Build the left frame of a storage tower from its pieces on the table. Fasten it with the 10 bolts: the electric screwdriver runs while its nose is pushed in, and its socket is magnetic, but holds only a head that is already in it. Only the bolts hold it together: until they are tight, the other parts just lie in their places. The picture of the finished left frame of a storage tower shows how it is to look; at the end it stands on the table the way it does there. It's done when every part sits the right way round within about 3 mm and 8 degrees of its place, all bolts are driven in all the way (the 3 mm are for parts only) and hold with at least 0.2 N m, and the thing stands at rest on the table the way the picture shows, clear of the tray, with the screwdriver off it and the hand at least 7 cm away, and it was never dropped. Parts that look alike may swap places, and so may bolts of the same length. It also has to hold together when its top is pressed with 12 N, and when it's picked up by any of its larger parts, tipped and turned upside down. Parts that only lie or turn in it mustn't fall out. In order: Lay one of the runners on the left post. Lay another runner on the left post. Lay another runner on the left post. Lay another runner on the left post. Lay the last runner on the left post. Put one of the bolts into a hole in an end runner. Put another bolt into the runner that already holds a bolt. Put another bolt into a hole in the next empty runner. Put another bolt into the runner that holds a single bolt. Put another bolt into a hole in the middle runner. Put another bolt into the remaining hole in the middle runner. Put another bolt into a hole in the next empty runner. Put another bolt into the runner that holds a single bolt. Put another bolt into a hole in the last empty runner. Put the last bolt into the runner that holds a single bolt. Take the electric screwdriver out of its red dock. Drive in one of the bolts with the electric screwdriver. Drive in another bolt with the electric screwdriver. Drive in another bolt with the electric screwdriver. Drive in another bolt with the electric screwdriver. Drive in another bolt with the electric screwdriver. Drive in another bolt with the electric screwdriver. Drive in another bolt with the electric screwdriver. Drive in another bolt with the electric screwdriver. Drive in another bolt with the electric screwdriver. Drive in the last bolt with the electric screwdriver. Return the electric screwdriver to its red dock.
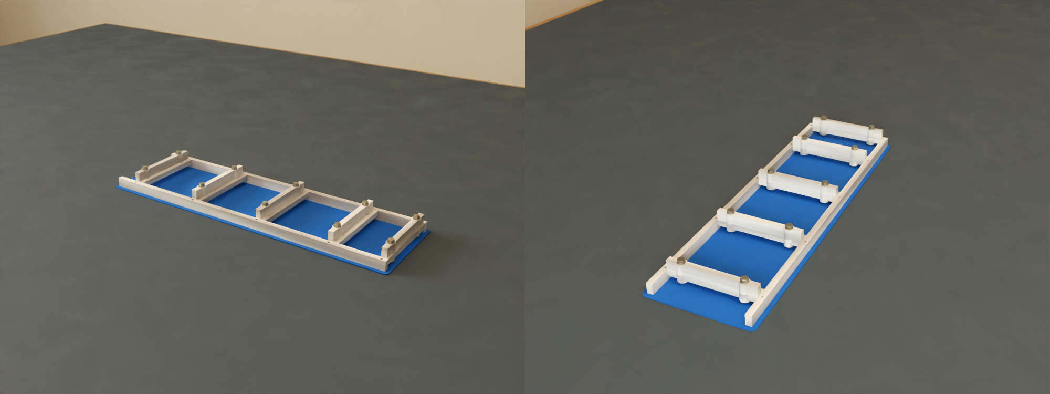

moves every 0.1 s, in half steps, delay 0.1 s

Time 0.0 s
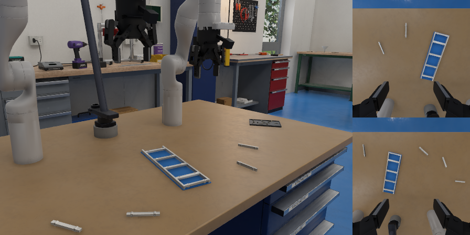C515 R474516444500600501425501433085e396430458 L527531495499600500425499434085e523430571

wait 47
L500500500500500500460
L503504497500500500460
L508512494500500500460
L517522488
L524532484500500500460
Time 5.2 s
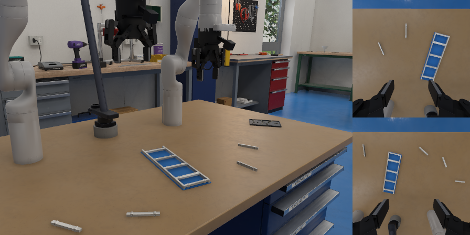C515 R474516444500600501425501433085e396430458 L528532494499600500425499434058e524431570

L533544476500500500476
L540556469
L547568465
L550574459
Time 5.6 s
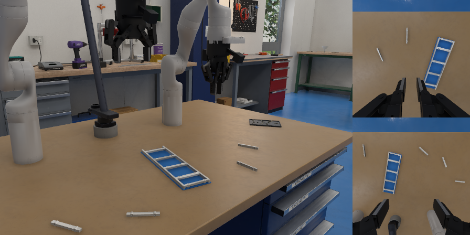C515 R474516444500600501425501433085e396430458 L536543489499600500425499434024e530435563

L555578456
L557580457
L555580459
L554580457
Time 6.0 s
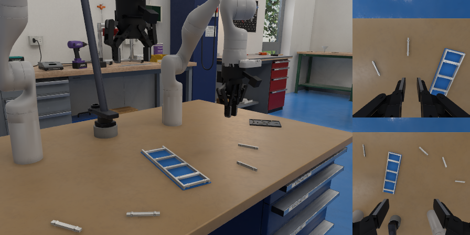C515 R474516444500600501425501433085e395430458 L547559480499600501425499434024e541444551

L553582459
L550582462
L544576465
L536564468
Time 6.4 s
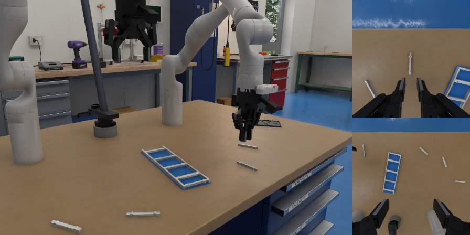C515 R474516444500600501425501433085e395430458 L558577471499600501425499434024e550457540

L529554475
L521544484
L511532491
L505518494
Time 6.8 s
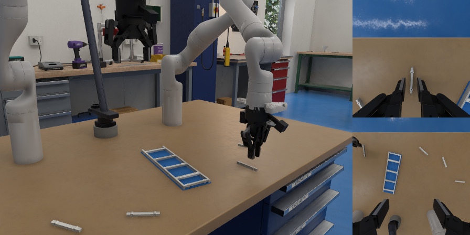C515 R474516444500600501425501433085e395430458 L564588466499600501425499434024e555467533

L501510499
hold
hold
hold
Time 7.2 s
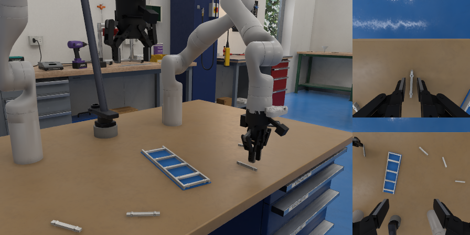C515 R474516444500600501425501433085e396430458 L564590466499600500425499434024e556468532

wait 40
L499502501
L495504506
L489510512500502500500
L482516519500504500500
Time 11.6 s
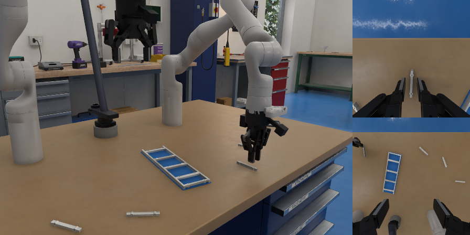C515 R474516444500600501425501433085e396430458 L563590467499600500425499434024e556468532

L479524522500504500500
L484526517500504500500
L490522510
L496516504
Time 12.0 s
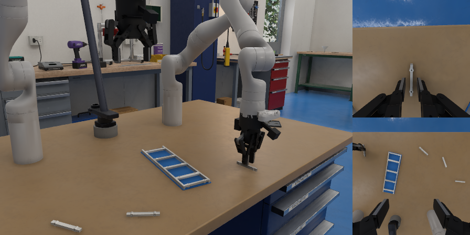C515 R474516444500600501425501433085e396430458 L560595470499600500423499436024e556467532

L500510500
hold
hold
L500500500500500500476
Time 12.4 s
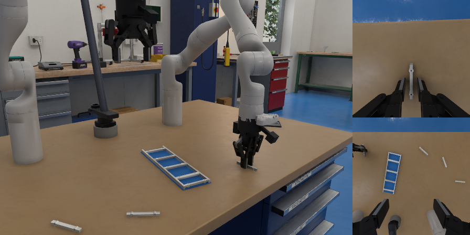C515 R474516444500600501425501433085e396430458 L560597471499600500423500436024e556468532

hold
hold
hold
hold
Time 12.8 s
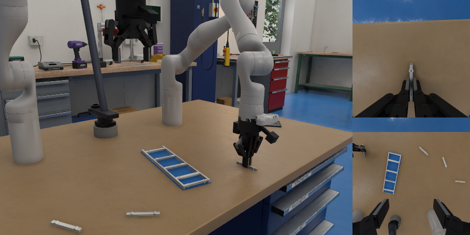C515 R474516444500600501425501433085e396430458 L560597471499600500423499436005e556468532

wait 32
R500500500500500500460 L500498500
R500504497500504500460 L500494500
R500510494500510500460 L501488499
R500518489500518500500 L499480499500498500500
R502526483500524500460 L493476502500496500500
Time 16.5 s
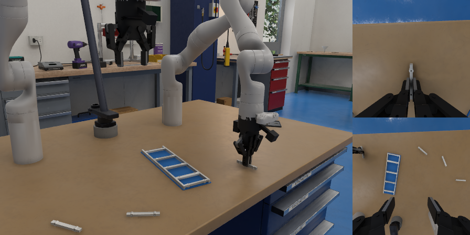C515 R474517443500600501422501437056e396430458 L560596471499600500423500436004e556468532

R504534479500532500478 L479472508500490500500
R504542476500540500500 L465472514500484500500
R505550472500546500500 L452472518500478500500
R502554466499552499500 L441476522500470500500e451456509
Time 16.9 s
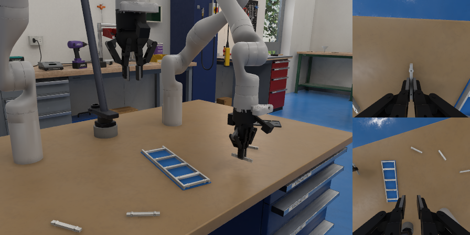C515 R474525439500600501409500460024e398431456 L554590473499600500429499429004e552463534

R500556465499554499500 L427484528500464500500e434454503
R503554465499552499500 L417486532500460500500
R503556465500552500500 L411492539501456501500e415454503
R503556465500554500500 L406494541500452503500e395454500
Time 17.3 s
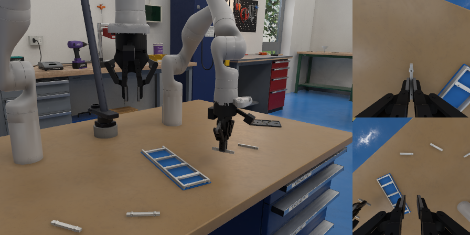C515 R474537431500600501400500498024e402433453 L538586479499600500452499412004e540453536

R503556465500554497500 L404494541500452500500e384458501
R502556463499554499500 L407494544500452500500e384464506
R502556463499554499500 L405494540501452501500e384470509
R503558465499554499500 L405494537501452501500e386478511
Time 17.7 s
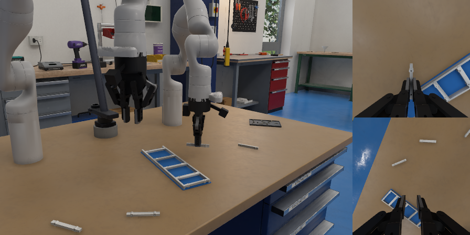C515 R474548424500600501406500533024e407436449 L520585487498600499481499402004e516444536

R503558462499554499500 L405494534500454500500e386484516
R505558463499554499500 L408496534500454500500e389488519
R505558463500554500500 L413500531500456500500
R503556465500554500500 L419504528500462500500
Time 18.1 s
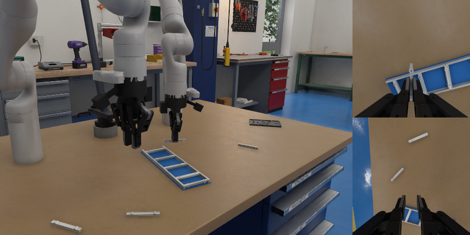C515 R475562416501600500430500572024e414440445 L498584495498600499521499402004e492440539

R500554465499554499500 L433512525500470500500e447502510
R500554467499552499500 L447518521501474501500
R502556469499550499500 L464524518501482501500
R500556467499546499500 L476524511500488500500
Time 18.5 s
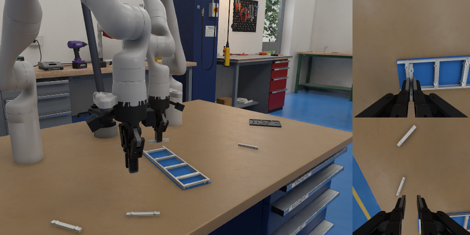C515 R475574409501600500464500593024e421445441 L485587500498600499543500410004e480441542

R501552473499540499500 L486524509
R502548477500534500500 L494522503
R505542486500524500500 L499518501
R502536489499516499500 L501510499
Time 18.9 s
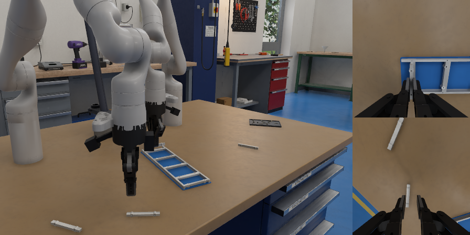C515 R475585403501600500491500600024e427452437 L483592501498600499546500411004e477443539

R501526496499508499500 L500504500
R499518499
hold
R500502500
